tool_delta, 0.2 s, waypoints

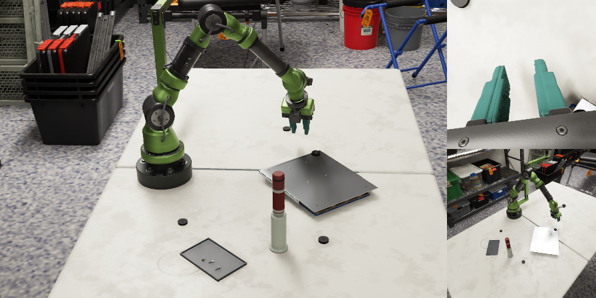R 207 948 1899, 13 92 37, 95 -1 -32, 30. Camera 1019, -2 47 88, 100 4 0

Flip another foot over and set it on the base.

R510491507502484493500
